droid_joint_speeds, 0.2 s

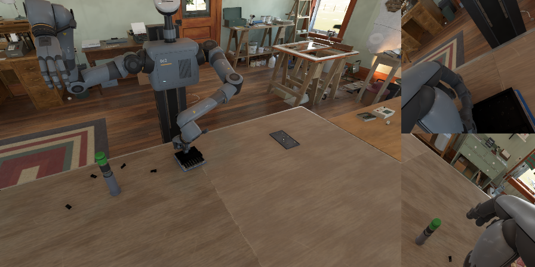R joints 4 76 55 119 89 -114 19, 374 -476 467, 0 0 -100, 100 0 0, 96, tips 17 -13 122, 29 106 123, 6 107 125, -18 107 121. L joints 70 18 -77 78 110 -82 -95, 427 -86 23, 0 0 -100, 95 32 0, 0, tips 18 -40 105, 24 -50 107, 6 -45 63, -14 -43 56. Torso joints 619. Base. Camera 1181 -288 722, -74 30 -60, 38 92 -2

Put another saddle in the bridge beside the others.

[0.00, -0.01, 0.01, 0.00, 0.00, -0.01, 0.00, 0.00, 0.000, 0.000, 0.000, 0.000, 0.000, 0.000, 0.000, 0.000, 0.000, 0.000, 0.000, 0.000, 0.00, 0.00, 0.00, 0.00, 0.00, 0.00, 0.00, 1.00, -0.005, 0.035, 0.014, 0.005, -0.049, 0.015, 0.000, 0.003, 0.029, 0.000, 0.003, 0.032, 0.000, 0.000, 0.000, 0.00]
